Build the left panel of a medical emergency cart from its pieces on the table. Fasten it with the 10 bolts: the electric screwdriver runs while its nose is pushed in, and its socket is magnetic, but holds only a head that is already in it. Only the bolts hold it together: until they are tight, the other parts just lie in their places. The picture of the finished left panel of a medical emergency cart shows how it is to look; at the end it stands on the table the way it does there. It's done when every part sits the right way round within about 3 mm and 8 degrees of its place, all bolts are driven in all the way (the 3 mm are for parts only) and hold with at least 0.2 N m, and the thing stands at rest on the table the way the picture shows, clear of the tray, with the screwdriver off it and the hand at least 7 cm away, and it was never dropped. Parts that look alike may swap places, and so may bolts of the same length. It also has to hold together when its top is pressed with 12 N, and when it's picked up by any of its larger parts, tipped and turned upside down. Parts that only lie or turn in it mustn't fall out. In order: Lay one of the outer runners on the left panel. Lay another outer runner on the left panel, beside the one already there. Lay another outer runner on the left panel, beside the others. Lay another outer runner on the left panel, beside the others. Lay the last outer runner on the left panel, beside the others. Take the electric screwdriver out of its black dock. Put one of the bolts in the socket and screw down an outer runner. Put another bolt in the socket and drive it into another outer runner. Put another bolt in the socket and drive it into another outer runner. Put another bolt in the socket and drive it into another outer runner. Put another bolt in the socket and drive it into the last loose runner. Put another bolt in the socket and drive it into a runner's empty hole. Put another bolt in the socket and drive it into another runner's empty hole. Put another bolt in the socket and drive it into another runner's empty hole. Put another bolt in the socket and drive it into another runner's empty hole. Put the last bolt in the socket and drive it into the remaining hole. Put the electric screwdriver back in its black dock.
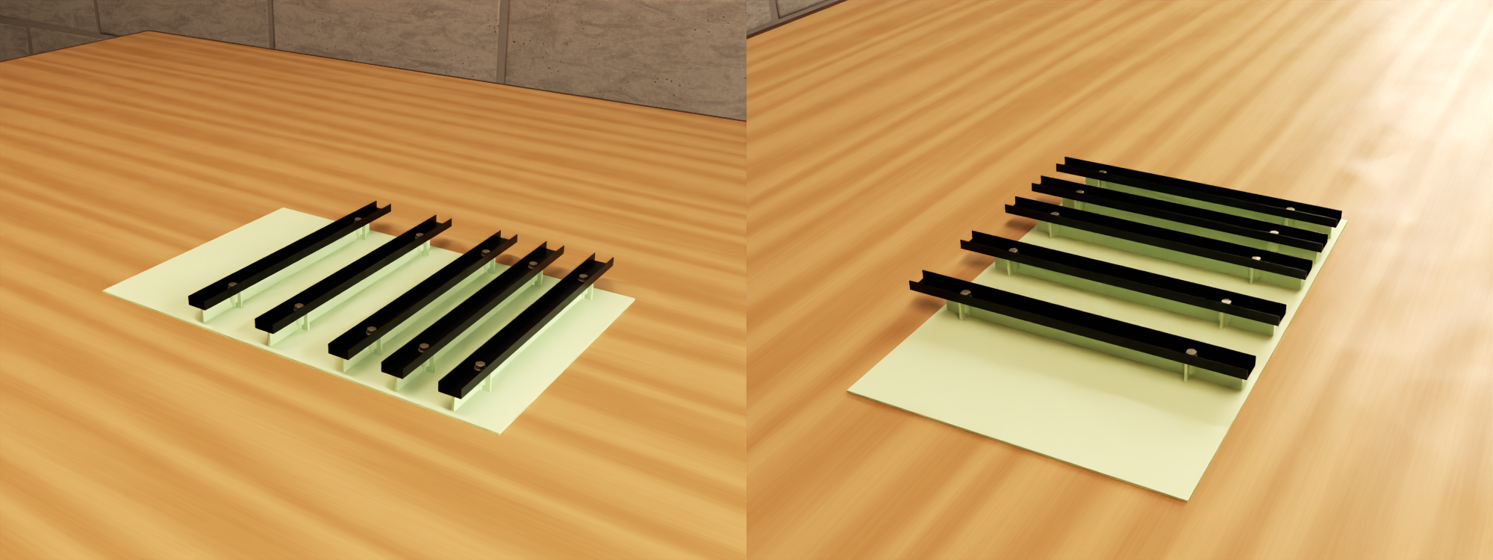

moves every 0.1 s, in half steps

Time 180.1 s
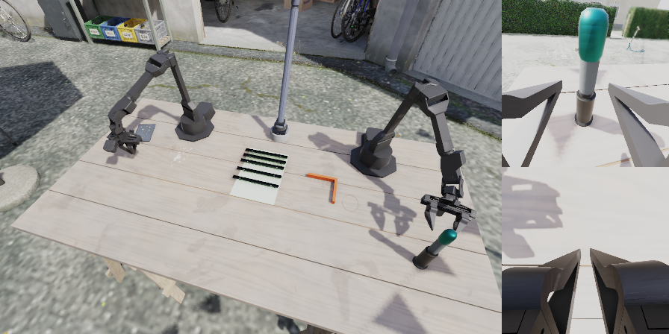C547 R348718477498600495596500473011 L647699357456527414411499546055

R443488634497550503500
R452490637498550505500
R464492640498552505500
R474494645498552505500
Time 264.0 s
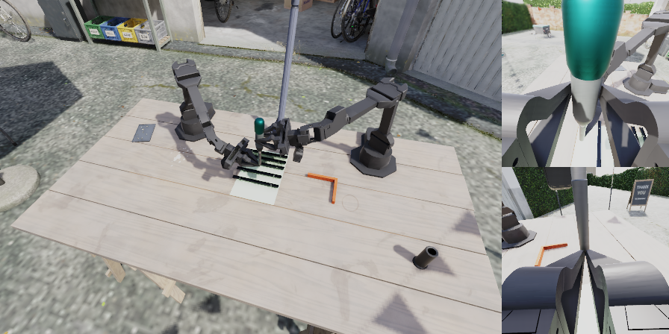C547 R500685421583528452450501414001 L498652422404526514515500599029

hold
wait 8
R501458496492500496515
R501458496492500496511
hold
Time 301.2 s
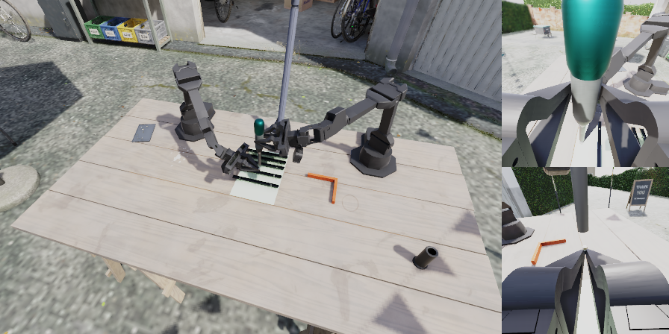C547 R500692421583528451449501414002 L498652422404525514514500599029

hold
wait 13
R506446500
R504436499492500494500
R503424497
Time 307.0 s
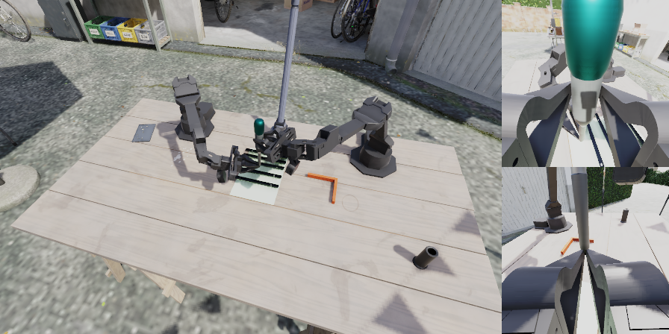C547 R501685420596526495495501400002 L498652423421525556558499582029

R502450499491490493500 L505474507
R503442503489496493500 L506466513496504506500
R504438505489502493500 L506464513496498506500
R503440503489504493500 L506464511496496506500
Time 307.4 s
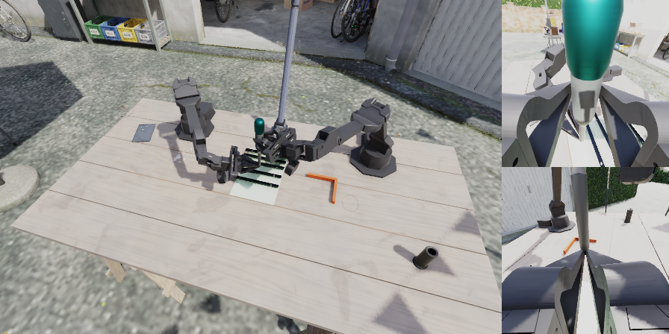C547 R501685421597526497497501400002 L498652424422525558559500580029

R503446501489506493500 L508462510496496508500
R500452500492504494500 L508458510
R500452500 L508456510
R500452500 L508454510497500510500
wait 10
R501450502
R503446503491500493500 L508458512494500508500
R503440503489500491500 L507460514
R504438505489504491500 L506462513494496508500
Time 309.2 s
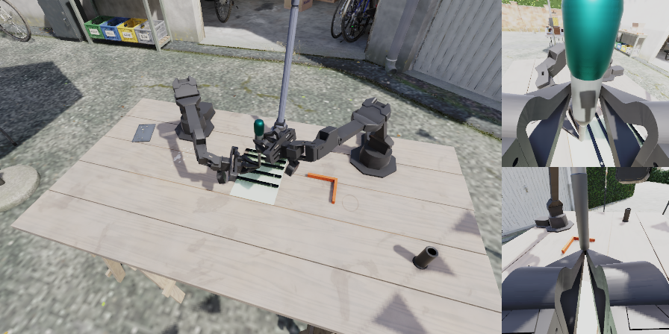C547 R501686420596526496496500400002 L498653423421525556558499581029

R503436503489508491500 L506462513494492506500
R504436505491514493500 L506462513496486508500
R504436505491520493500 L506458513496482508500
R503436508491522493500 L506460513496480508500
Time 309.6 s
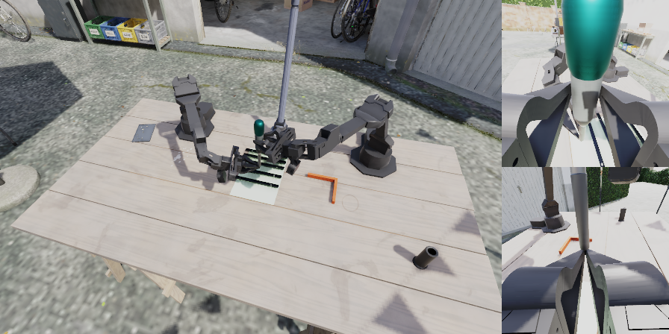C547 R501686420596526490489501401001 L498653423418526551552500585029

R501438508491524493500 L506460513496478508500
R501440508491524493500 L506462513496478508500
R503440508491524493500 L506462513496478508500
R502440506491524493500 L506462511498478507500
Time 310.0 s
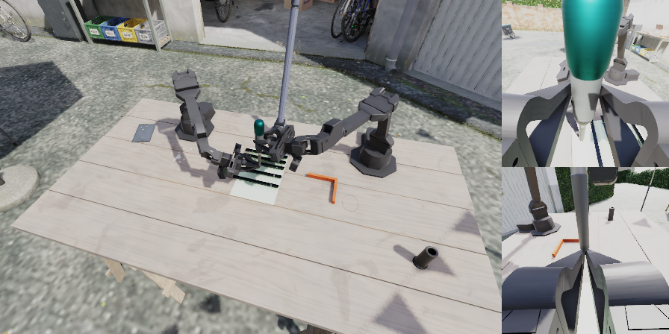C547 R501686420594527478477501403001 L498653423412526540541499591029

R502440506491522493500 L506462511498478507500
R502440506491522493500 L506462511498478507500
R503440508491522493500 L506462511498478507500
R503440508491524493500 L506464511498478505500
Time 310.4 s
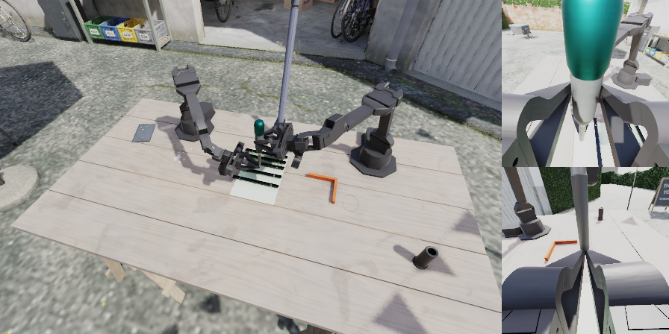C547 R500686420590527466465501406001 L498653422408526528529500596029

R503442508491524493500 L506464511498478505500
R503442509491522493500 L506464511498478505500
R501444510493522492500 L506466511498478507500
R501444510494518494500 L508464510498482507500
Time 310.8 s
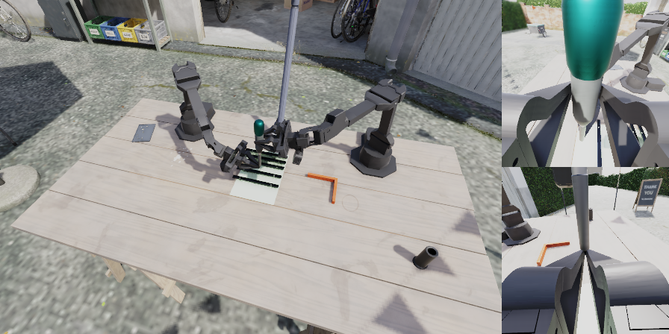C547 R500686420585527455453501412002 L498653422405526517517500599029

R503444508494514494500 L507466508498486507500
R503448501 L503468501
R502452495493500492500 L499470498498498505500
R503450497493496492500 L500470500498504505500
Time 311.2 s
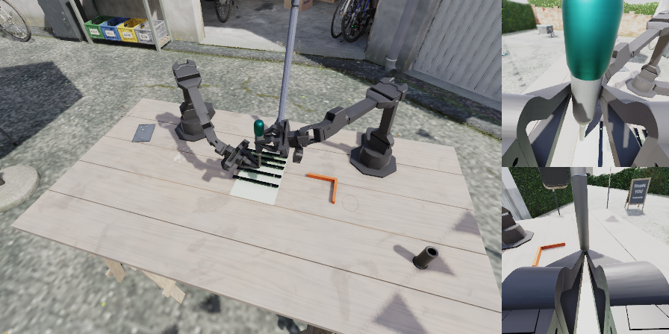C547 R500687420582528450448502415002 L498653421404526511512500599029

R503450497493494492500 L501470502
R503454497492496494500 L503464503496504508500
R504456499 L504458505497502510500
hold
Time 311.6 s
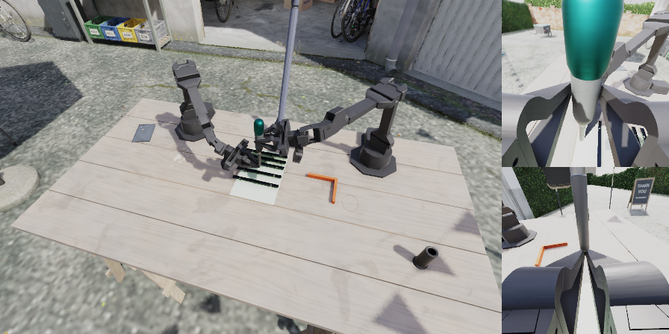C547 R500686421583528452450502414002 L498652422404526514514500599029

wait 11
R502460495 L503464501
R502458493490500495500 L499470498496500506500
R502458493490498495500 L499472498496502506500
R504456492491494493500 L499474498498506505500
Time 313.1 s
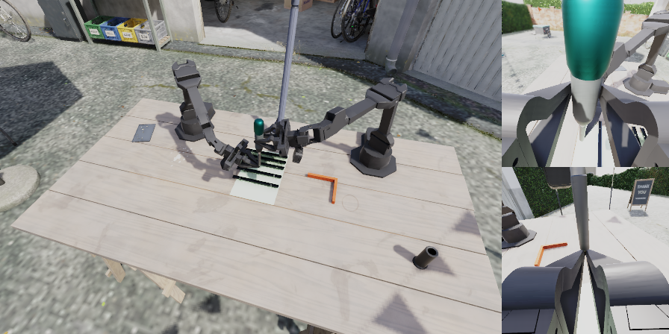C547 R500686421583528452450501413002 L498652422404526514515500599029

R506454492493488492500 L500474500498510505500
R507454491493482492500 L502474499498516505500
R507452491491480493500 L501476502498520505500
R506452494491478493500 L501476502496522506500
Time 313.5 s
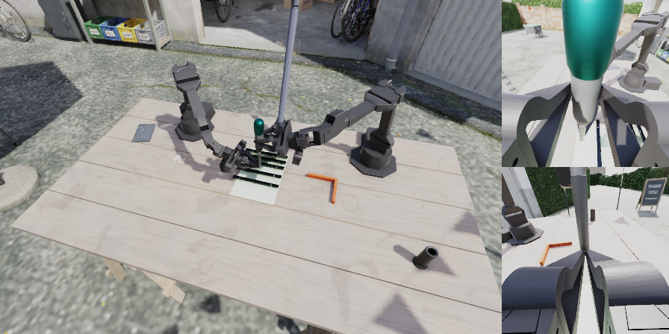C547 R500686420588527460458501409001 L498652422406526522523500597029

R506454494491478493500 L501476502496524506500
R506454494491476493500 L501476502496524506500
R506454494491476493500 L503476501498524505500
R506454494491476493500 L503478503499522504500
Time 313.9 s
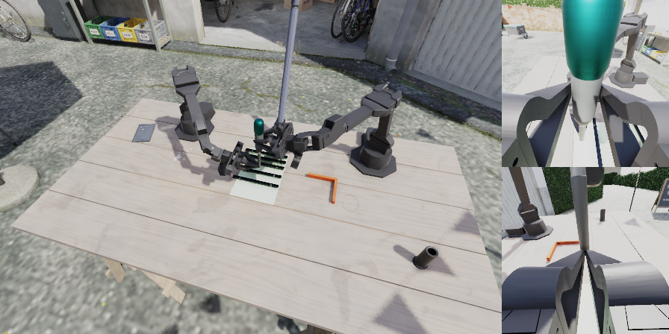C547 R500685420592526471470501405001 L498652422410526534536500593029

R507454495491476493500 L503478503499522504500
R506454494491478493500 L503478503498522505500
R504452494491478493500 L503476501498524505500
R504452494492478494500 L503476503497524503500
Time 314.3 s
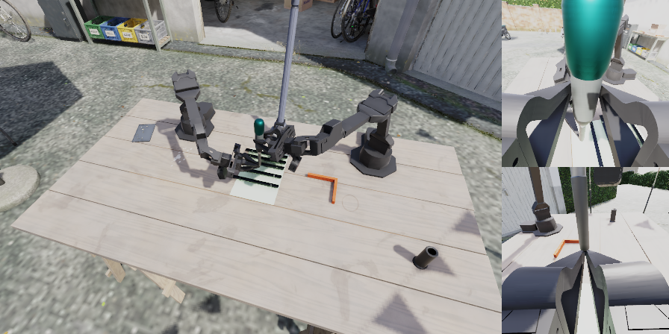C547 R501685420595526483482501402001 L498652423415526546547500588029

R507454495492476494500 L503476503499524503500
R505454496492476494500 L503478503499522504500
R504456494491480493500 L503478503498520505500
R502456495493484492500 L503478503498516505500
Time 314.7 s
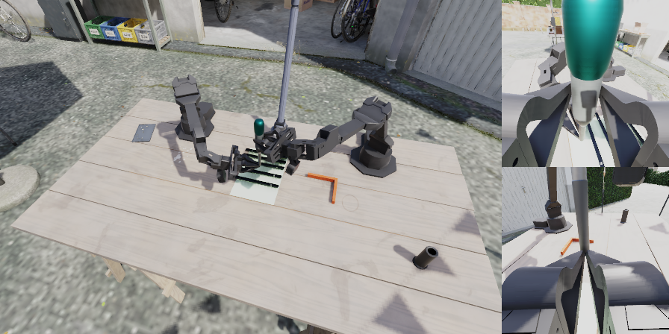C547 R501685420597526495495500400001 L498652423421526556558500582029

R504452499491490493500 L505472507496510506500
R506444506489496493500 L506464513
R505442507489500493500 L506462513496500508500
R504442505489504493500 L506462511496496508500
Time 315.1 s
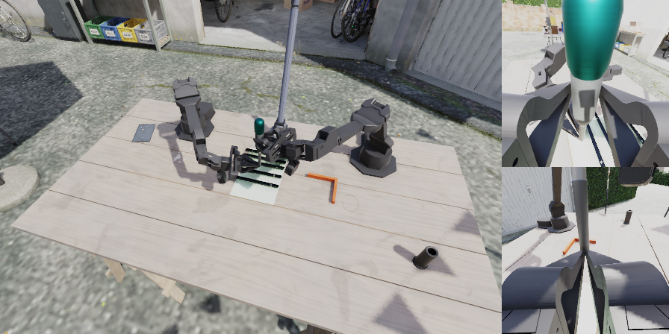C547 R501684420597525497497500400001 L498652424423526558560500580029

R503450503492504494500 L505462509
R501456502492504494500 L505456509497496510500
R503456503492502494500
R503454503 L508452510
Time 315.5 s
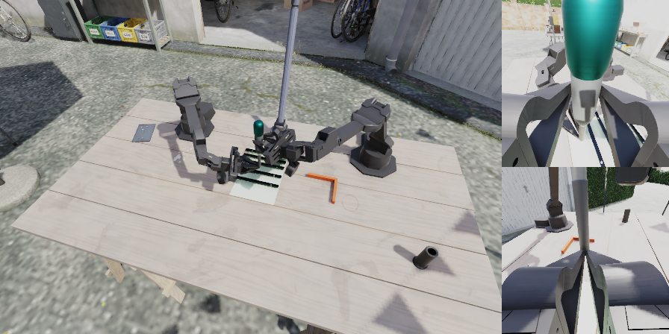C547 R501686420596526496495500400001 L498653423421526556558499582029

R503452503492500494500
hold
hold
hold
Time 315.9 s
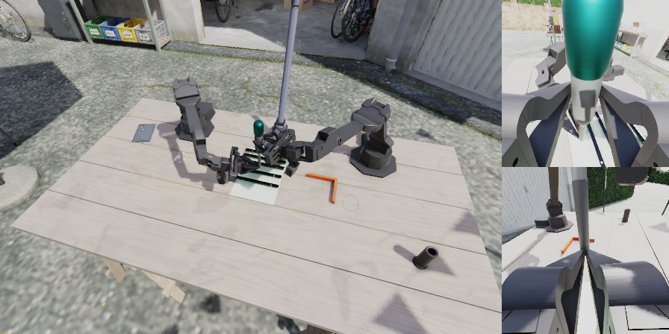C547 R501686420596526496495500400001 L498653423421526556558499582029

hold
hold
hold
hold
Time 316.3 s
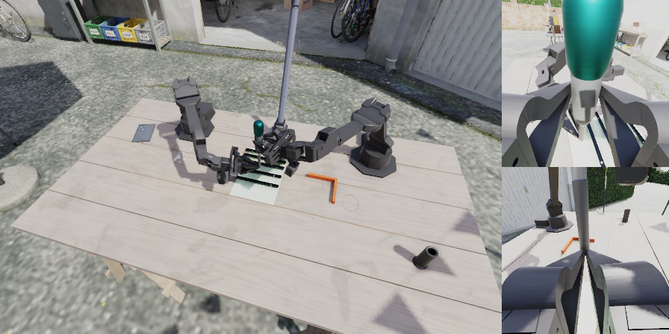C547 R501686420596526496495500400001 L498653423421526556558499582029

hold
R504452505492500494515
R504452505492500494512
L508450512
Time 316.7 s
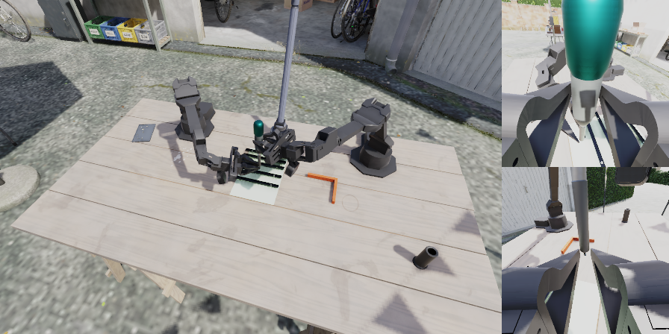C547 R501686420597526495495500400013 L498653423421526556558499582029

hold
hold
hold
hold
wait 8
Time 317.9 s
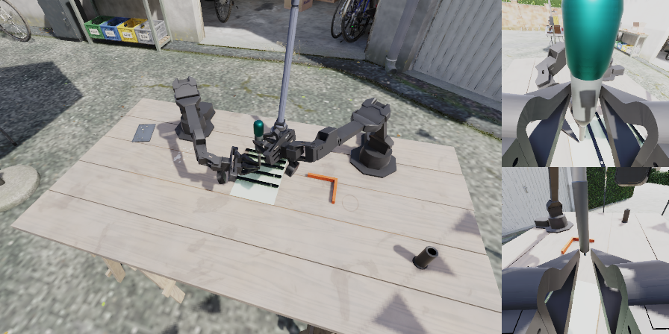C547 R501685420597526495495500400013 L498653423421526556558499582029

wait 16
R497454503 L508448512
R488454502 L510444511
R478458503492500496500
R467466507496500499500 L509444514
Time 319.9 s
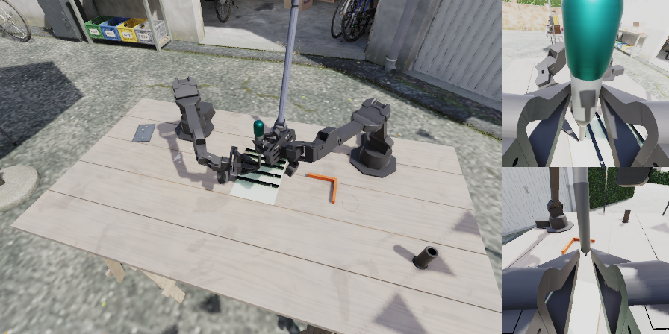C547 R501685420597526496496500400013 L498653423421526556558499582029

R469480519502498506500 L510446516
R482496540507492514500 L510444518496500512500
R506512566515488524495 L518448528
R526526588521484537500 L528448543496502514500
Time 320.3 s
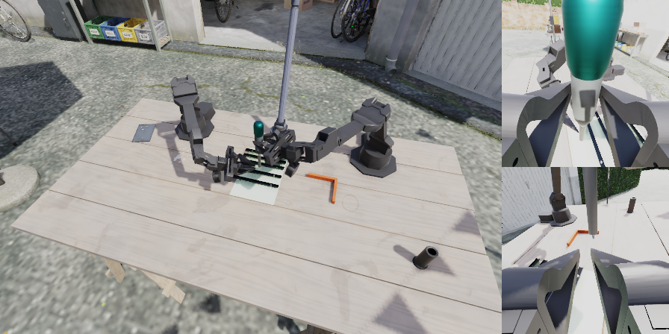C547 R497690424594533500497507400012 L498654423421526556558499582029

R541536606527482546500 L544454565500504517500
R547542617525482555500 L559464585
R538548620524486562500 L573480602501504516500
R525552620517490568500 L585496610501502516500
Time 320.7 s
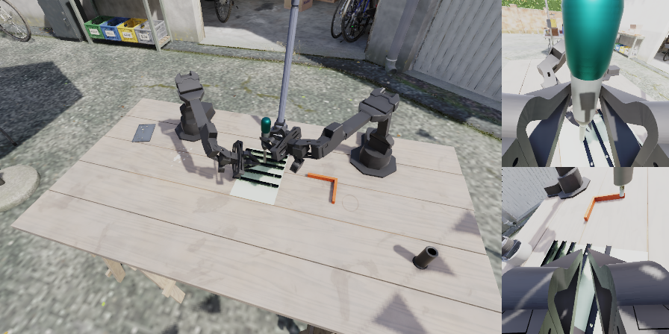C547 R503702441580558517501527404006 L505656432421523557559500581029

R512552619511496574500 L582512609501500515500
R498550615502500578500 L570526603502498512500
R487540604490504580500 L551542597501496508500
R481532587478508577500 L532556593498494507500
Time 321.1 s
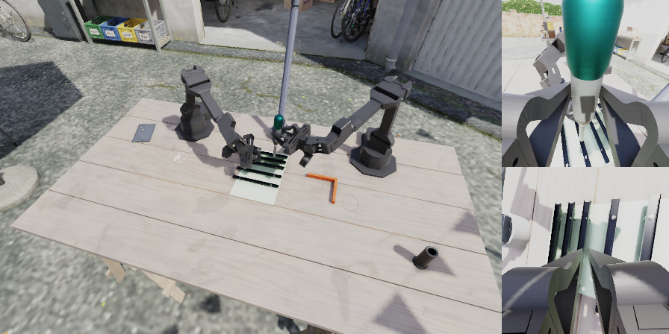C547 R504715460548585523486533407006 L516666447421521557559500581029

R481520566467512571500 L518570587497494503500
R483510544460512556500 L506580578497494499500
R486508528462510543500 L501576565497494497500
R490514514469506528500 L502560548497496499500
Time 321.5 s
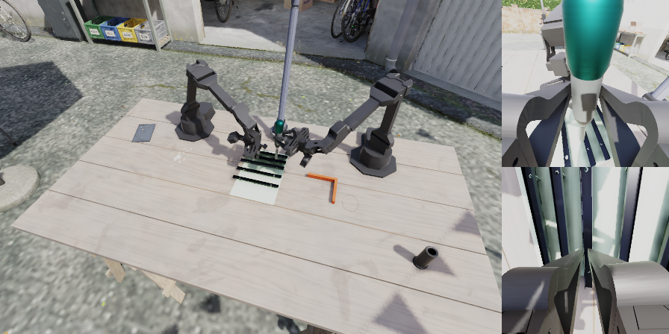C547 R501722469514599507471511405006 L518682460420524555557500582029

R494516506478504516500 L502542531497496499500
R498512501 L501524516
R499506498492500503500 L498506507
hold
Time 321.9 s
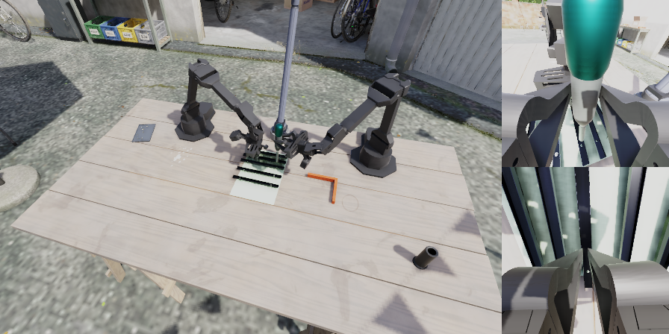C547 R500725470506600499469500405006 L519690464420527554556500583029

R502498499
hold
hold
hold
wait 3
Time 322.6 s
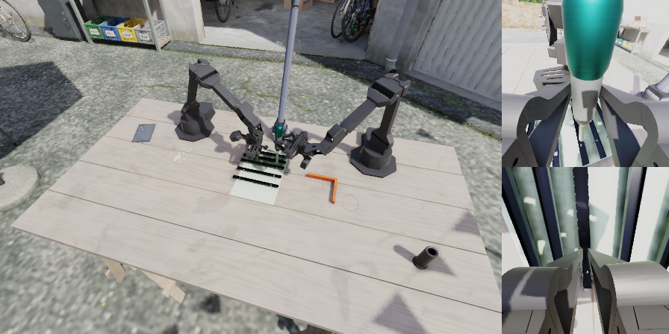C547 R500726470505600498469500405006 L519691464420527553555500583029

L497484503
hold
hold
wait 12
L496484501
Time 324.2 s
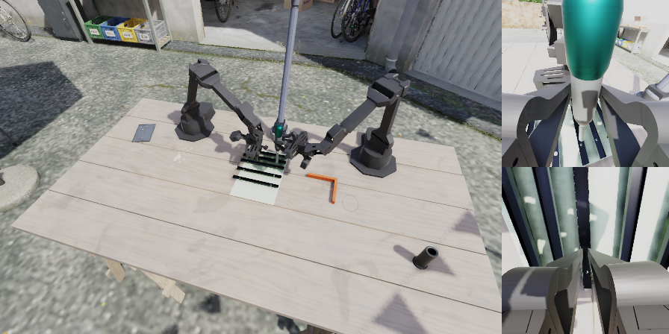C547 R499726470505600498469500405006 L519691464420527553555500583029

R503492497 L496484499
R501496497 L497488497
R499502498 L499494496
R499506498499502498500 L499500496
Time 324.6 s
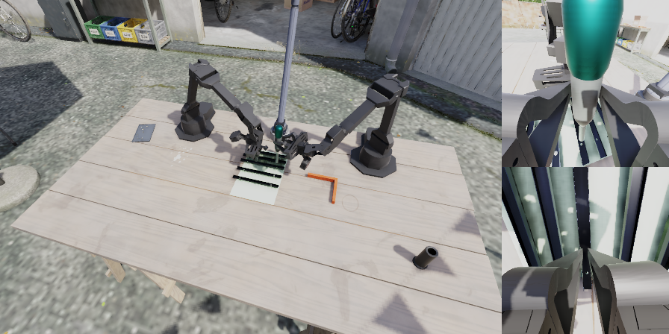C547 R499727470505600498469500405006 L519692464420528554556500583029

R499508496 L501506496
R497506497 L501510496
R497506499500502500500 L501510496
R495502498 L501504496
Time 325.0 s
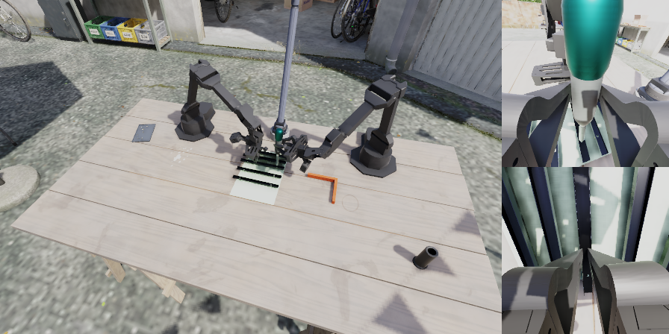C547 R499729470505600499469500405006 L519696464420528554556500583029

R497500497 L499496496
L499490496
L497488497
L497488497
